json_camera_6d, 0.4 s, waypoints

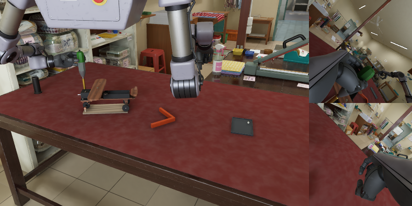R 216 -162 1248, 1 90 43, 21 -42 88, 5, tips 15 32 108, 22 60 109, 5 44 74, -11 40 66, -27 38 59. L -375 -222 1319, 89 22 -40, -46 45 -77, 27, tips 15 -25 124, 22 -67 126, 5 -67 125, -12 -66 122, -31 -61 109. Base. Camera 1391, -1 -90 -43
{"right": {"position": [0.216, -0.162, 1.248], "rotation": [-0.977, -0.087, 0.196, 0.214, -0.423, 0.881], "gripper": 0.005, "thumb": [0.015, 0.032, 0.108], "index": [0.022, 0.060, 0.109], "middle": [0.005, 0.044, 0.074], "ring": [-0.011, 0.040, 0.066], "little": [-0.027, 0.038, 0.059]}, "left": {"position": [-0.375, -0.222, 1.319], "rotation": [-0.010, -0.867, -0.498, -0.460, 0.446, -0.768], "gripper": 0.027, "thumb": [0.015, -0.025, 0.124], "index": [0.022, -0.067, 0.126], "middle": [0.005, -0.067, 0.125], "ring": [-0.012, -0.066, 0.122], "little": [-0.031, -0.061, 0.109]}, "base": [0.000, 0.000, 0.000]}

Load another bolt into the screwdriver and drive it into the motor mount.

{"right": {"position": [0.216, -0.162, 1.248], "rotation": [-0.977, -0.087, 0.196, 0.214, -0.423, 0.880], "gripper": 0.005, "thumb": [0.015, 0.032, 0.108], "index": [0.022, 0.060, 0.109], "middle": [0.005, 0.044, 0.073], "ring": [-0.011, 0.040, 0.065], "little": [-0.027, 0.038, 0.058]}, "left": {"position": [-0.375, -0.220, 1.320], "rotation": [-0.010, -0.868, -0.497, -0.460, 0.446, -0.768], "gripper": 0.012, "thumb": [0.020, -0.058, 0.112], "index": [0.022, -0.049, 0.120], "middle": [0.005, -0.057, 0.122], "ring": [-0.015, -0.063, 0.121], "little": [-0.031, -0.061, 0.109]}, "base": [0.000, 0.000, 0.000]}
